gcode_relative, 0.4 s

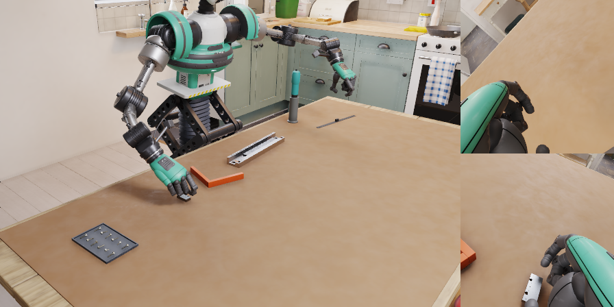R 482 -541 23, 0 32 -95, 100 0 0, 30, tips 16 16 107, 16 78 108, 6 44 74, -10 40 66, -22 39 59. L 518 333 142, 0 0 -100, -97 25 0, 29, tips 16 -17 107, 16 -77 108, 7 -44 74, -10 -40 66, -21 -39 60. Base. Camera 1334 -1307 658, -60 69 -41, 75 66 1

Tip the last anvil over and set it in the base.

T1 G91 G1 X0.3 Y-0.1 Z-4.5
T2 G91 G1 X0.0 Y0.0 Z0.0 A0.0 B0.0 C0.0 S28.7
